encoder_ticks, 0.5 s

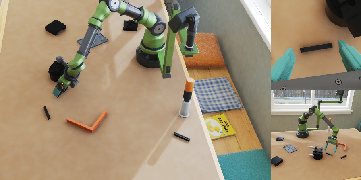R joints -18 48 28 87 -78 71 -85, 464 226 42, 34 -32 -88, -67 -75 1, 90. Camera 364 1585 1354, -13 -70 -70, -99 14 4
1841,2593,2369,3035,1158,2854,1084,90

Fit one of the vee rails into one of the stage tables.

2032,2670,2523,2936,1377,2871,808,90
